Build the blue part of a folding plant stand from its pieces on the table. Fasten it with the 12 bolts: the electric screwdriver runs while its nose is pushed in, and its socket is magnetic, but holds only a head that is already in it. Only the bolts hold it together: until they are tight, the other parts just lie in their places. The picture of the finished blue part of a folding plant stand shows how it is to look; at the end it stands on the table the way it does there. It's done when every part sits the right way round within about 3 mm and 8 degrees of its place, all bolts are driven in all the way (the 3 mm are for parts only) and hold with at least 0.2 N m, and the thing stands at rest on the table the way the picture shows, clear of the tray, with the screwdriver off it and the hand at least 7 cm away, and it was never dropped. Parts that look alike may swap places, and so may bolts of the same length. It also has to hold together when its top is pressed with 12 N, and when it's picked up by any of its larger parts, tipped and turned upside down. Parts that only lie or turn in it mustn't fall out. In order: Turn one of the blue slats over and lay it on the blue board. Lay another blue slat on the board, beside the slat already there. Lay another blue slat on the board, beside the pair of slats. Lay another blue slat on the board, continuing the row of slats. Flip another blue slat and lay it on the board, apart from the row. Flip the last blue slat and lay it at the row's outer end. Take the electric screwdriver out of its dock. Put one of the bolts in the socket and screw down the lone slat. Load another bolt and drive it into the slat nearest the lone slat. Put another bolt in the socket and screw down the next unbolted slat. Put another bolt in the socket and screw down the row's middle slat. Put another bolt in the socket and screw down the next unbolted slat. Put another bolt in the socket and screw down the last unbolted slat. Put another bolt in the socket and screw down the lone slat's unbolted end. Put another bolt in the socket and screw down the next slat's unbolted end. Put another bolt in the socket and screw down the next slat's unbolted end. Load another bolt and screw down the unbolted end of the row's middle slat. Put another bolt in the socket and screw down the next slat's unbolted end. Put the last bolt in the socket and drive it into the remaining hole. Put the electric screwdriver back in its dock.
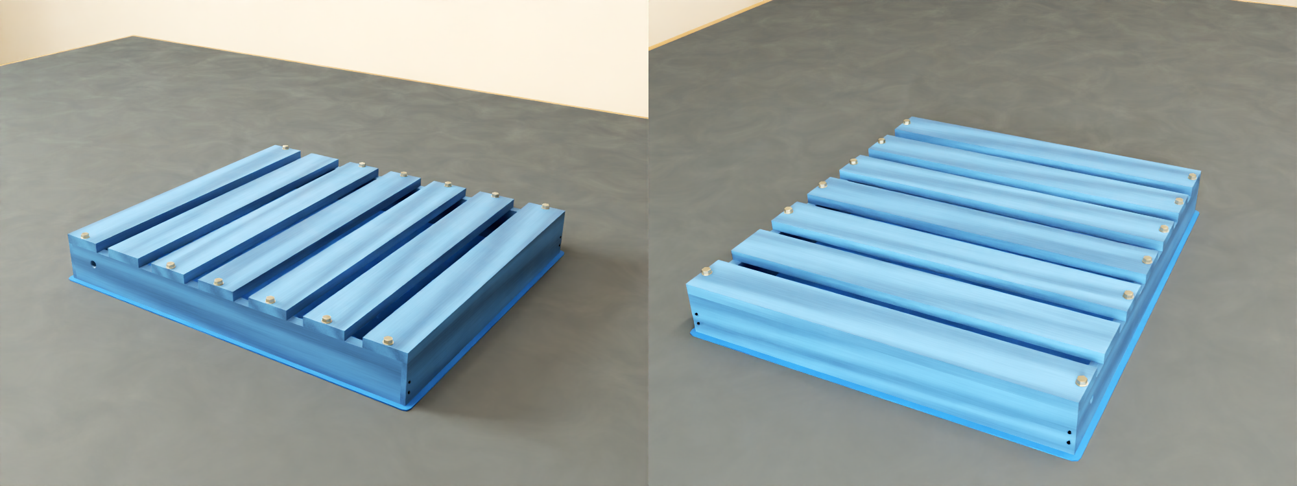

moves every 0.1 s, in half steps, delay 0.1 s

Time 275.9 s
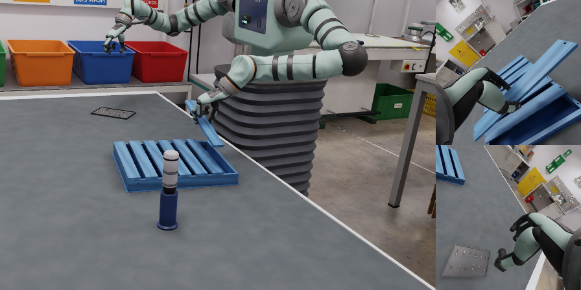C520 R413583698501600497439498420029t513511591i513568591m505536562e458560780 L503610593494599511593502536017t513481604i513441605m506462552e599549579

R502502504 L550560490482504488500
L536552492486502492500
L522542496492502494500
L512530500496502496500
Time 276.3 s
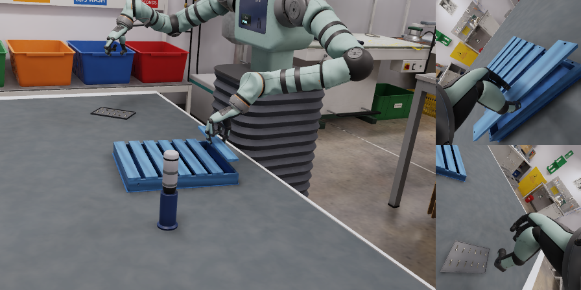C520 R413583699500600498440499420029t513511591i513568591m505536562e458560780 L512622591501600501594499533017t513481604i513441605m506462552e603553582

L506516500
L502506500
L500502502
L500498502
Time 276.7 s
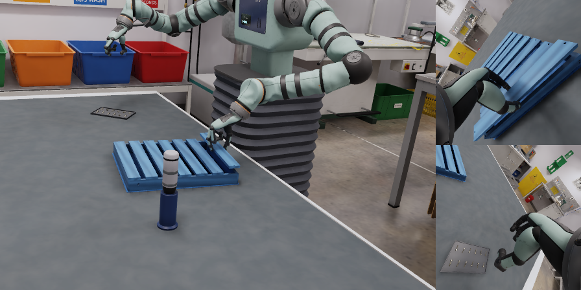C520 R413583699500600498440499420029t513511591i513568591m505536562e458560780 L512625591501600500594499533017t513481604i513441605m506462552e603555583

hold
hold
hold
hold
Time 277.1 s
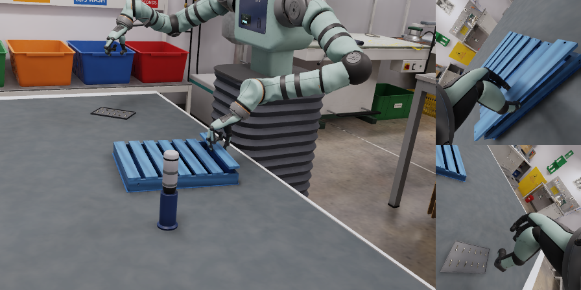C520 R413583699500600498440499420029t513511591i513568591m505536562e458560780 L512625590501600500594499533017t513481604i513441605m506462552e603555583

hold
hold
R502498502
hold
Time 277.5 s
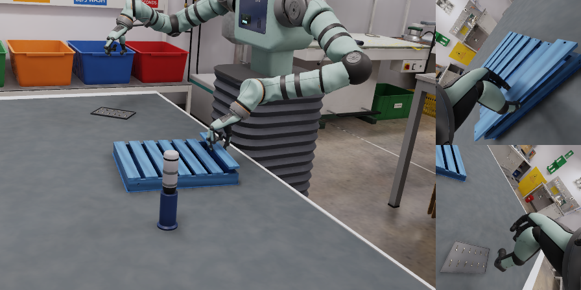C520 R413583699500600498440499420029t513511591i513568591m505536562e458560780 L512625590501600500594499533017t513481604i513441605m506462552e603555583

hold
hold
hold
hold
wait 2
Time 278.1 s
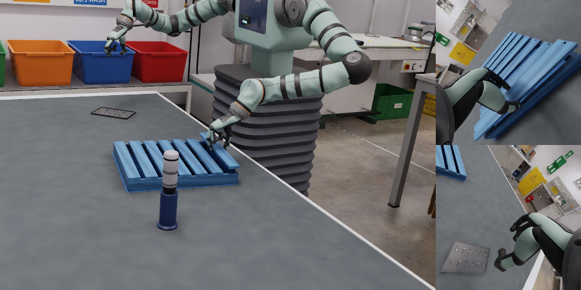C520 R413583699500600498440499420029t513511591i513568591m505536562e458560780 L512625590501600500594499533017t513481604i513441605m506462552e603555583

hold
L502500502
L502504502498500500500
L502508504
L502510504496500502500
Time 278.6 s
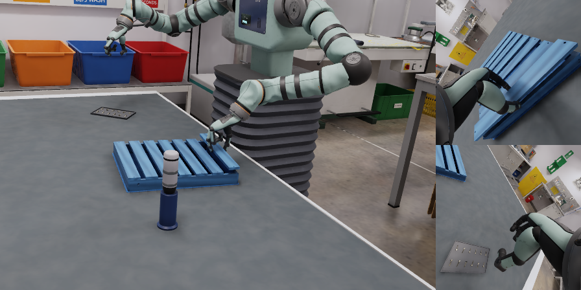C520 R413583699500600498440499420029t513511591i513568591m505536562e458560780 L512627591501600499594499533017t513481604i513441605m506462552e603556584

L502510504
L502510504
L500508502
L500504500
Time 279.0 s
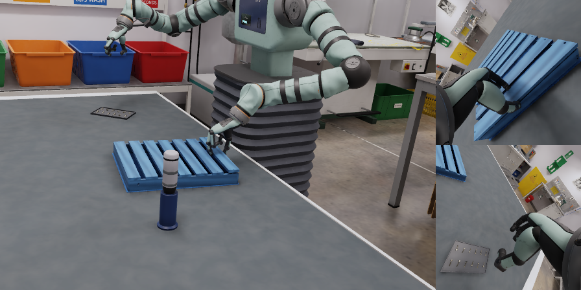C520 R413583699500600498440499420029t513511591i513568591m505536562e458560780 L512630591501600498594500533017t513481604i513441605m506462552e603559586

L502502500
Li501510498
L502500502t500491498i501509498
Li501509498
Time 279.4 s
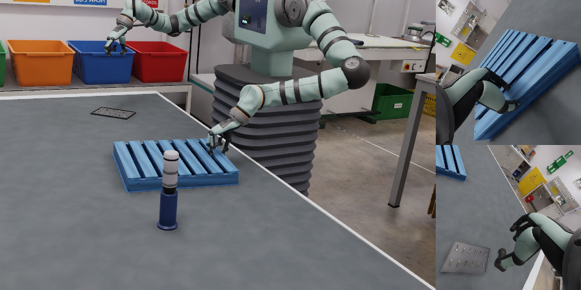C520 R413583699500600498440499420029t513511591i513568591m505536562e458560780 L512630591501600498594500533013t513478604i513444605m506462552e603559586

Lt500492498
Lt501492498
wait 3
Lt500497499i500503499
L502498500t500501500i500499500
Lt500501500
Lt500502500i500498500
Lt500502500i500498500
L502496502t500504500i500496500
L502494502i500496500m500500502
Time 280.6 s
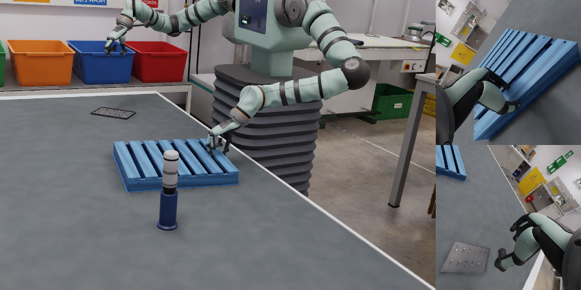C520 R413583699500600498440499420029t513511591i513568591m505536562e458560780 L512630591501600498594500533017t513481604i512441605m506462552e603559586

L502490500i500496500m500501505
L502486500
L502482502t500501500m500500505
L500474502m500500505
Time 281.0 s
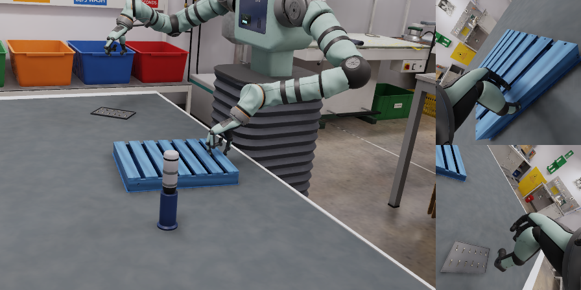C520 R413583699500600498440499420029t513511591i513568591m505536562e458560780 L513628591501600498594500533021t513484604i512437605m506463557e603558585

L500468502
L500474502m500501503
hold
L502496500
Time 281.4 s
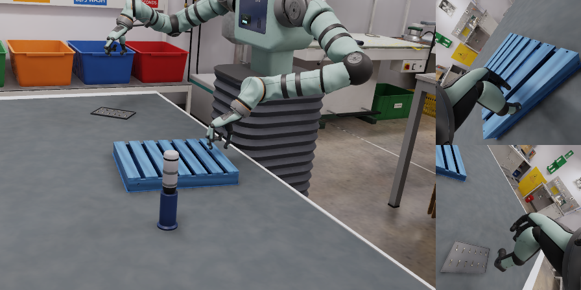C520 R413583699500600498440499420029t513511591i513568591m505536562e458560780 L512623591501600498594500533021t512484604i512437605m506463562e603555584

hold
hold
hold
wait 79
L496492502500502500500
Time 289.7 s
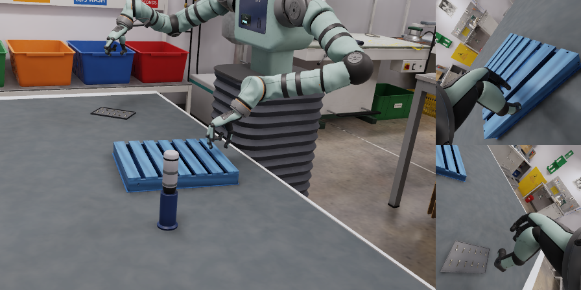C520 R413583699500600498440499420029t513511591i513568591m505536562e458560780 L512623591501600498594500533021t512484604i512437605m506464562e604555584

L490484500
L476470500500504500500
L456456500500508500500
L442442498502512500500
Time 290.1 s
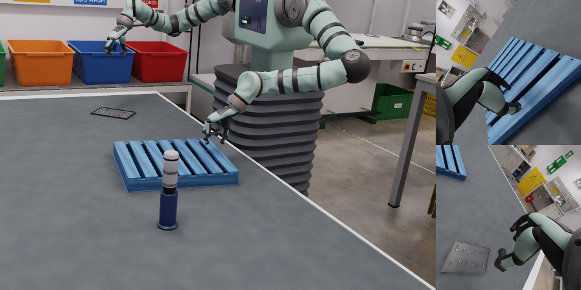C520 R413583699500600498440499420029t513511591i513568591m505536562e458560780 L505616591501600498596500528021t512484604i512437605m506464562e599553581

L432432496502514500500
L428428495500514500500
L428426495502514500500
L430426497502516502500
